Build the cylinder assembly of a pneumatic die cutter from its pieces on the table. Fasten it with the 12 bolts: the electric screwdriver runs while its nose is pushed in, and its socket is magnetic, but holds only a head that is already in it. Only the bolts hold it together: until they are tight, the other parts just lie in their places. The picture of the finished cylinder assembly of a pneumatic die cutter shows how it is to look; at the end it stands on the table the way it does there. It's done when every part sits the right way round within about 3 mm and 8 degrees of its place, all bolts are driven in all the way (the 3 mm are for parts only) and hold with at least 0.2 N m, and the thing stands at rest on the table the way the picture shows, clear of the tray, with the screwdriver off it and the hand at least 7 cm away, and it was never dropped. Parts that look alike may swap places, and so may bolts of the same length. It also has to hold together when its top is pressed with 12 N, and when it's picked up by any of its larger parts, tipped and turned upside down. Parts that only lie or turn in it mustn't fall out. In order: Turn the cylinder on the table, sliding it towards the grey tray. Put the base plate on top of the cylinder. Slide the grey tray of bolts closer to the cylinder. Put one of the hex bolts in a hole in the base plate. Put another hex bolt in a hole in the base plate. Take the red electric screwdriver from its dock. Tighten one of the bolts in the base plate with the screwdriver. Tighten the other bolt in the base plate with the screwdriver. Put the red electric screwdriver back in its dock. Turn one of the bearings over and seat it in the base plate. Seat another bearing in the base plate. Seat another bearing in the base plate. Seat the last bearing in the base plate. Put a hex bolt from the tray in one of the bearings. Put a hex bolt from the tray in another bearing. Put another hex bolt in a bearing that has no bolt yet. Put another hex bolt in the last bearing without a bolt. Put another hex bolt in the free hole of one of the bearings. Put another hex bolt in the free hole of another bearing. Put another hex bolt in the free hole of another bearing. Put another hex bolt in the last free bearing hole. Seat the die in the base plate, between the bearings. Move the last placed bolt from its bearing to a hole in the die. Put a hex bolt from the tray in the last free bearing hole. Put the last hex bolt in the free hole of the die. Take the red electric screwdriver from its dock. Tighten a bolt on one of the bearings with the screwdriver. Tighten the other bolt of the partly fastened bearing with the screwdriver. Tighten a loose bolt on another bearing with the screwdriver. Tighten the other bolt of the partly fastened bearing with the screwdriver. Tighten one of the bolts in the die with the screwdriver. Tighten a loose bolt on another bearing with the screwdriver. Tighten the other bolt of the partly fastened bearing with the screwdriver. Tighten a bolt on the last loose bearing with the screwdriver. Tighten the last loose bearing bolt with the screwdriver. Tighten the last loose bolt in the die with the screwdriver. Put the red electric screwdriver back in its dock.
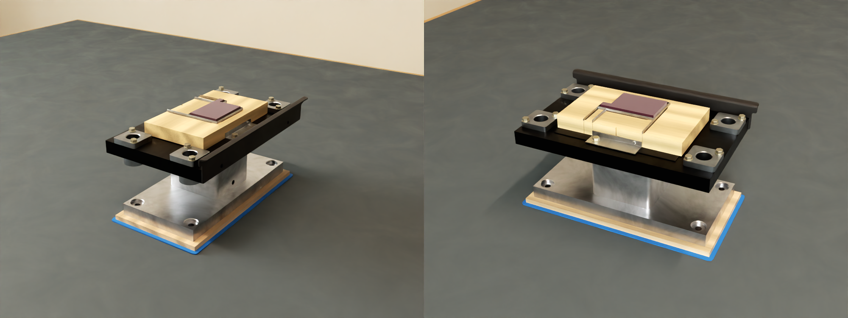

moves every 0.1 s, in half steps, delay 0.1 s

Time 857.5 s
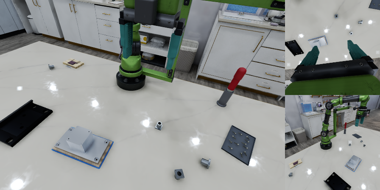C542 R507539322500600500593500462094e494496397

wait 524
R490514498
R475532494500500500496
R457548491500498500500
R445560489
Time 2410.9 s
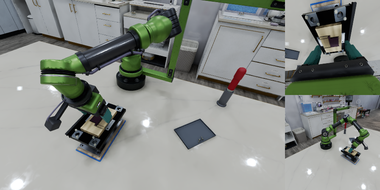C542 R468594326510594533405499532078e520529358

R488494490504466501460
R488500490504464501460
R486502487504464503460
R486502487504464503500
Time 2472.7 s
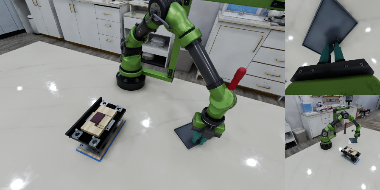C542 R563624322500600500596500473017e518520365

R496502501500474500500
R496502501500474500500
R496502499500476500500
R496502499500476500500
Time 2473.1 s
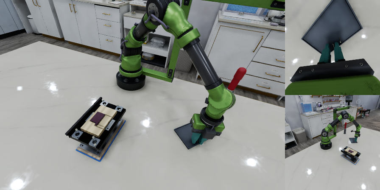C542 R563624322500600500600500492016e517520364

R496502499500474500500
R498502500500474500500
R498502500500474500500
R496502499500474500500
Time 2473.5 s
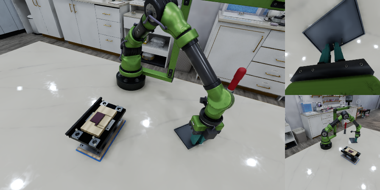C542 R562624321500600500599500511016e515520363

R496502499500478502500
R498502500500480502500
R500502498500484500500
R500502500502490500500
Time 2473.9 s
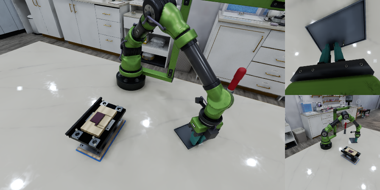C542 R561624321500600499596500528016e514520363

hold
R500502500500498500500
hold
hold
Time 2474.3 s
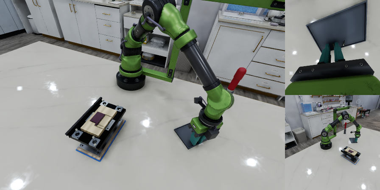C542 R561624321500600500595500531017e514520362

hold
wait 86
R500500500500500500504
R501492508500498500500
R501484516500496500500
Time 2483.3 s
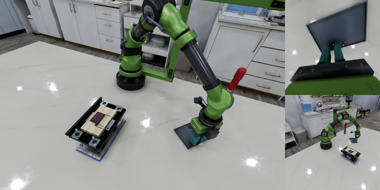C542 R561623321500600500595500532016e514520362

R503484521500496500500
R503490521500494500504
R504496515500496500497
R500500510500498500500
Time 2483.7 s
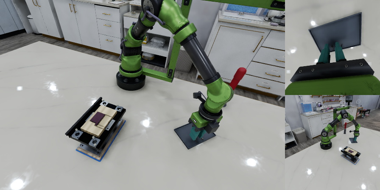C542 R562621326500600500593500535021e513517365

hold
hold
R500500500
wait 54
R498504500500500500493
R494512497500502500500
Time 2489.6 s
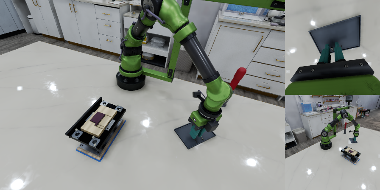C542 R562621327500600500593500536017e513517366

R492518497
R496516499
R498510502
R500504502
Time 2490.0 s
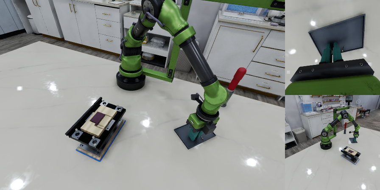C542 R561624326500600500594500535010e513518364

R500502502
hold
R500502500500500500489
hold
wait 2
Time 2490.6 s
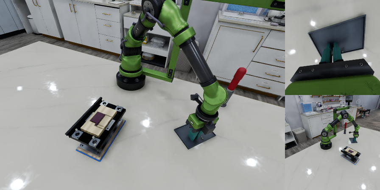C542 R561625326500600500594500535010e513518364

hold
hold
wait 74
R498488500502500500500
R498466500
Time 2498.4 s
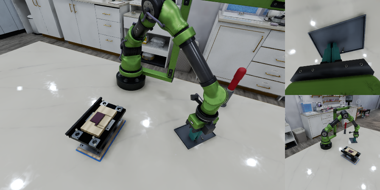C542 R560624326500600500594500535006e513518364

R484446489505496505500
R459438477514492515500
R440444469521488520500
R428454467522484524500
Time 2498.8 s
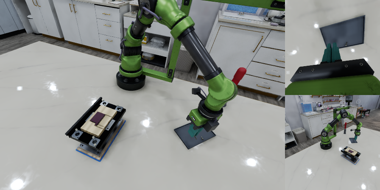C542 R555613323493600507592503539006e510516366

R425462467522484524500
R424464469522484524500
R422466470524484524500
R420472472524484524500
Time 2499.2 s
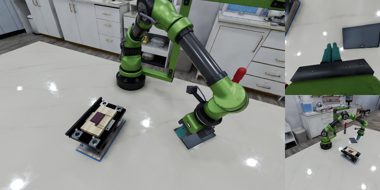C542 R540605317477595520586510549006e510519362

R417474474524484524500
R415474475522484524500
R413476477522484524500
R410480479524484524500
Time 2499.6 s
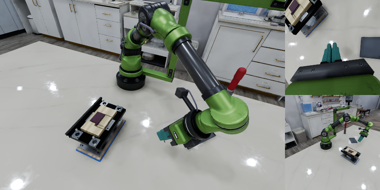C542 R520598310456583533576515563006e511525357

R408484480524484524500
R403484483524484524500
R402482489522484524500
R406482492522484524500
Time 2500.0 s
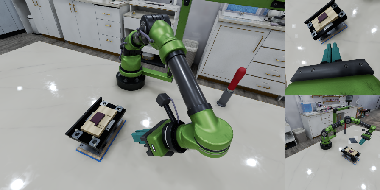C542 R499594306438567541566516574006e512531353

R408482494524484524500
R409484499524484524500
R410488503523484522500
R414494506523484522500e483500495
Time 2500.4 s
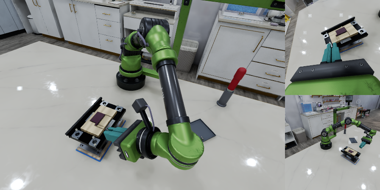C542 R479591306423547543554512583006e511533352

R417496508522484524500
R421498509524484524500
R430504508521486520500
R442514508517488517500
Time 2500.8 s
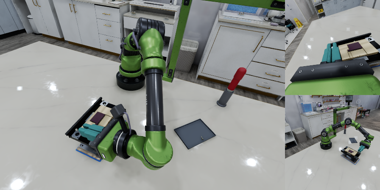C542 R461590308412525539542505591006e508534351

R462520508510492512500
R483522503505496505500
R496518499
R500512498
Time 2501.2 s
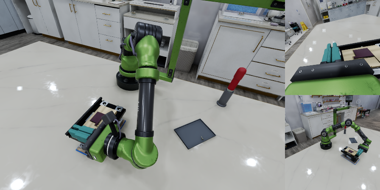C542 R454594309408516536537502593006e506536349

hold
R500504500
hold
hold
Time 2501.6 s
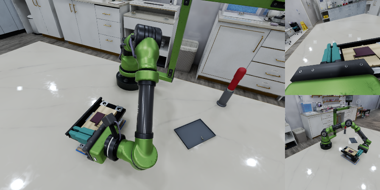C542 R454595308408516536537501593006e506537348

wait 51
R502502500
R502504500
R502504500
R502504500
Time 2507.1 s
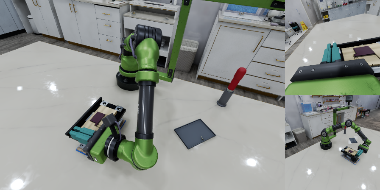C542 R455596309408516536537501593006e506537348

R502504500
R500504500
R500504500
R498506500
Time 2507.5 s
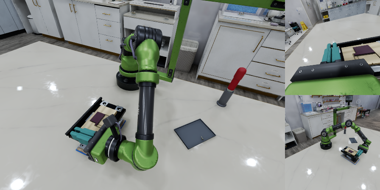C542 R455597309408516536537502593006e506538348

R500500500
hold
hold
hold
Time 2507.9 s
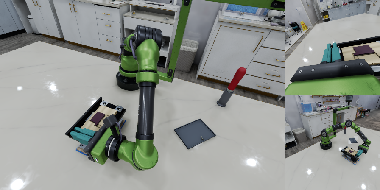C542 R455597309408516536537501593006e506538348

hold
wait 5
R498500500
R498502498
hold
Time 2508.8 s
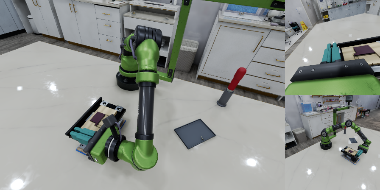C542 R455597309408516536537501593006e506538348

R502502498
R504502501
hold
R502502502
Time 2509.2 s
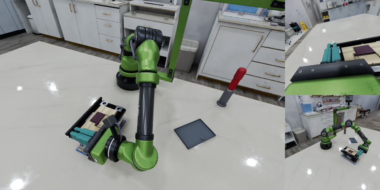C542 R455597308408516536537502593006e507538348

R499502504
hold
R498502502
R498502500
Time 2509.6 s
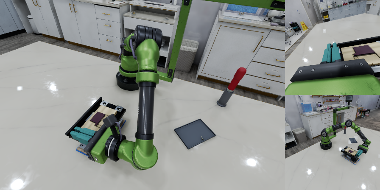C542 R455597309408516536537502593006e506538348

R496500497
R499500496
hold
R502502498
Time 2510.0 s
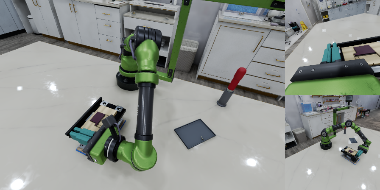C542 R454597309408516537537501593006e506538348

R502502500
R502502500
R502502500
hold
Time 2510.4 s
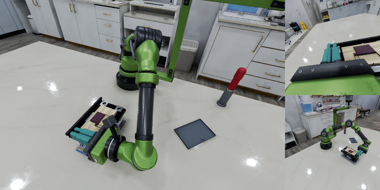C542 R454597309408516536537502593006e506538348

hold
hold
hold
Re555514509
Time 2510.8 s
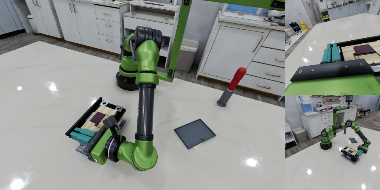C542 R455597309408516536537501593006e506538348

hold
hold
hold
R498500500
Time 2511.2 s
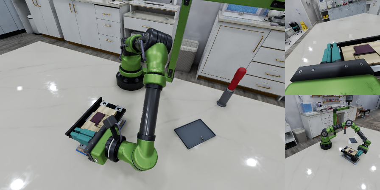C542 R455598309408516536537501593006e513540349

R498502500
R500504500
R500506500
hold
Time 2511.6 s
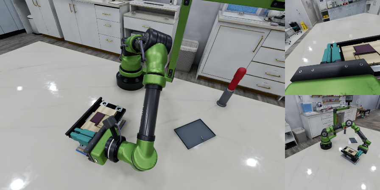C542 R455598309408516536537501593006e513540349

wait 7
R500500500500500500514
R500500500500500500506
hold
hold
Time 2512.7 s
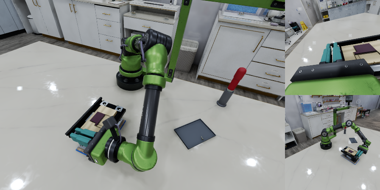C542 R454598309408516536537501593017e513541349

hold
hold
hold
hold
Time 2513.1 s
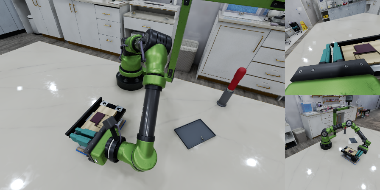C542 R454598309408516536537501593012e513541349

hold
hold
hold
hold
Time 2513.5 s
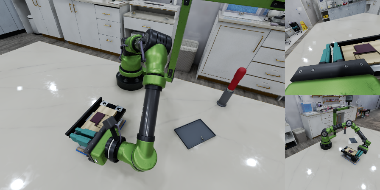C542 R454598309408516536537501593012e513541349

hold
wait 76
R504492499
R513472496
R526458492503498496500
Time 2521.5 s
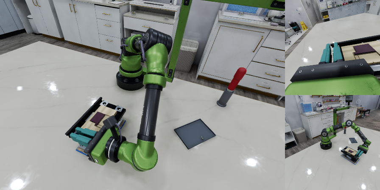C542 R455597309408516536537501593012e513540349

R543460495508492489500
R553472501514486480500
R556486506516482476500
R554494507517482474500
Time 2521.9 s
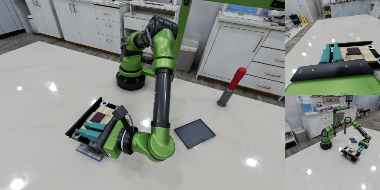C542 R465590308408524531529491595012e517533354

R554500507517482472500
R556500506517480472506
R558500506517480474500
R558500506515480474500
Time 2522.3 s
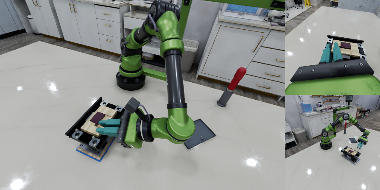C542 R477589309410539521511475596012e517524360

R556504506515478474500
R556506506514478476500
R558508508514478476500
R558510508515476474500
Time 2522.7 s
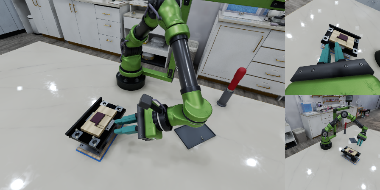C542 R489590311416554512490464593018e517518366

R558512508512476476500
R558510508510476475500
R560510506512474476500
R560510506510474475500
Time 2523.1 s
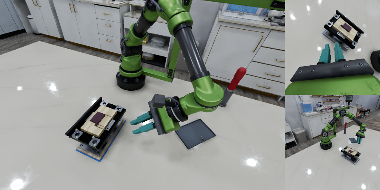C542 R500592312425566504469460586018e515514370

R561514508510474475500
R559514510510474477500
R558516508508474477500
R559516508508474477500
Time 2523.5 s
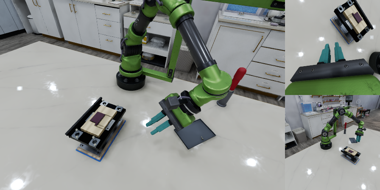C542 R514595314438578496445461574018e514511373

R561514508506472477500
R563512509506472477500
R565514509506472477500
R564516507504470476500
